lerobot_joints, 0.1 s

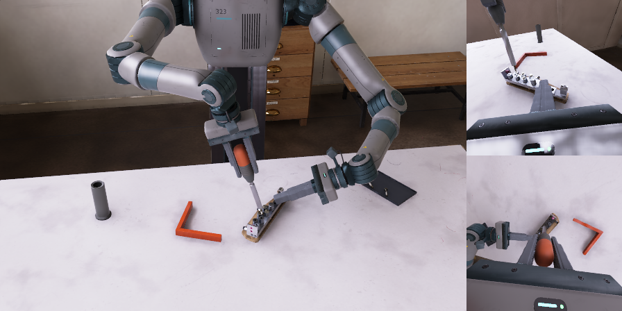R joints 89 14 -82 68 -83 85 52, 712 11 211, -5 27 -96, 3 -96 -27, 35. L joints 41 38 -49 81 -63 62 -79, 629 109 42, 2 -92 -40, -100 -2 0, 0. Torso joints 675. Base. Camera 1829 -33 1032, -82 1 -57, 1 100 -1
{"right_j1.pos": 88.7, "right_j2.pos": 13.9, "right_j3.pos": -81.7, "right_j4.pos": 67.9, "right_j5.pos": -82.9, "right_j6.pos": 85.4, "right_j7.pos": 52.1, "right_grip.pos": 27, "left_j1.pos": 40.7, "left_j2.pos": 38.4, "left_j3.pos": -49.4, "left_j4.pos": 80.9, "left_j5.pos": -62.8, "left_j6.pos": 61.7, "left_j7.pos": -78.5, "left_grip.pos": 0, "t1.pos": 674.6, "forward.pos": 0.0, "left.pos": 0.0, "turn_left.pos": 0.0}

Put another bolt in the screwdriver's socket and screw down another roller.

{"right_j1.pos": 88.6, "right_j2.pos": 13.8, "right_j3.pos": -81.8, "right_j4.pos": 67.6, "right_j5.pos": -83.0, "right_j6.pos": 85.3, "right_j7.pos": 51.8, "right_grip.pos": 20, "left_j1.pos": 40.5, "left_j2.pos": 38.2, "left_j3.pos": -49.5, "left_j4.pos": 80.5, "left_j5.pos": -62.9, "left_j6.pos": 61.7, "left_j7.pos": -78.9, "left_grip.pos": 0, "t1.pos": 674.5, "forward.pos": -0.1, "left.pos": 0.0, "turn_left.pos": 0.0}
